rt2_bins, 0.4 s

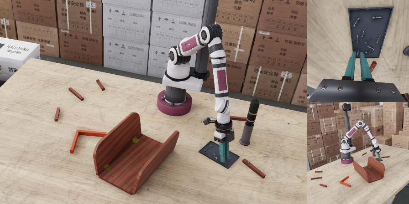R 323 283 29, 13 21 -97, -85 52 0, 13. Camera 1606 226 1195, -79 -16 -59, -25 97 7

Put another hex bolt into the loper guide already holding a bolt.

0 127 129 122 128 128 123 214
